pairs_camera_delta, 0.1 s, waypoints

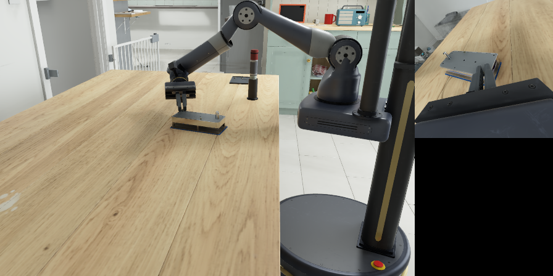R -88 -108 1252, 12 70 -71, -99 5 -12, 6. Base. Camera 429, 0 -93 -38

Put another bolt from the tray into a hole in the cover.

position x=+0 y=+0 z=+0 rotation rx=+0.5 ry=-0.2 rz=+0.3 grip=-1 | base forward=+0 left=+0 turn_left=+0.0
